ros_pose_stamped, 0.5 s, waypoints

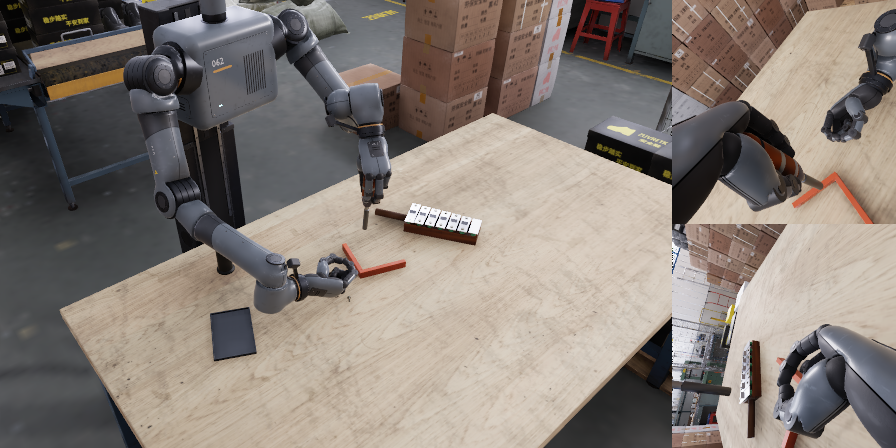R 548 -75 93, -32 94 8, 82 32 -47, 0, tips 18 41 107, 24 52 108, 6 45 64, -14 43 57. L 548 10 245, -11 4 -99, -84 53 11, 21, tips 17 -26 123, 25 -63 125, 6 -64 125, -14 -43 56. Base. Camera 1245 -892 991, -53 60 -59, 75 66 -1
right_pose: {position: {x: 0.5480, y: -0.0751, z: 0.0931}, orientation: {x: -0.517, y: -0.439, z: -0.270, w: 0.684}}
right_gripper: {position: 0.0000}
right_thumb: {thumb_x: 0.0175, thumb_y: 0.0409, thumb_z: 0.1074}
right_index: {index_x: 0.0244, index_y: 0.0515, index_z: 0.1081}
right_middle: {middle_x: 0.0056, middle_y: 0.0451, middle_z: 0.0638}
right_ring: {ring_x: -0.0136, ring_y: 0.0431, ring_z: 0.0568}
left_pose: {position: {x: 0.5483, y: 0.0104, z: 0.2454}, orientation: {x: 0.482, y: -0.874, z: -0.043, w: 0.041}}
left_gripper: {position: 0.0208}
left_thumb: {thumb_x: 0.0168, thumb_y: -0.0264, thumb_z: 0.1232}
left_index: {index_x: 0.0250, index_y: -0.0630, index_z: 0.1246}
left_middle: {middle_x: 0.0056, middle_y: -0.0644, middle_z: 0.1246}
left_ring: {ring_x: -0.0136, ring_y: -0.0428, ring_z: 0.0562}
base: {forward: 0.0000, left: 0.0000, turn_left: 0.000}

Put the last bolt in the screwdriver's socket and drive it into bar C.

right_pose: {position: {x: 0.5478, y: -0.0758, z: 0.0932}, orientation: {x: -0.516, y: -0.438, z: -0.270, w: 0.684}}
right_gripper: {position: 0.0001}
right_thumb: {thumb_x: 0.0185, thumb_y: 0.0444, thumb_z: 0.1058}
right_index: {index_x: 0.0245, index_y: 0.0494, index_z: 0.1060}
right_middle: {middle_x: 0.0056, middle_y: 0.0452, middle_z: 0.0637}
right_ring: {ring_x: -0.0134, ring_y: 0.0431, ring_z: 0.0568}
left_pose: {position: {x: 0.5443, y: -0.0660, z: 0.2532}, orientation: {x: 0.416, y: -0.909, z: -0.016, w: 0.001}}
left_gripper: {position: 0.0061}
left_thumb: {thumb_x: 0.0210, thumb_y: -0.0603, thumb_z: 0.1094}
left_index: {index_x: 0.0250, index_y: -0.0490, index_z: 0.1198}
left_middle: {middle_x: 0.0056, middle_y: -0.0475, middle_z: 0.1170}
left_ring: {ring_x: -0.0134, ring_y: -0.0423, ring_z: 0.0563}
